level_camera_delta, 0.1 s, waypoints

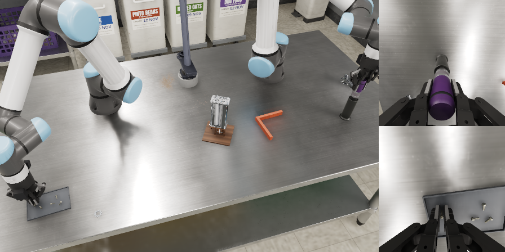R -561 1015 623, 0 100 0, 98 0 21, 7. L 700 859 1064, 0 100 0, -96 0 -29, 32. Camera 1043, 0 72 70, 100 1 0

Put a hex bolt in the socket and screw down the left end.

R500500500500500500493 L500500500500500500469
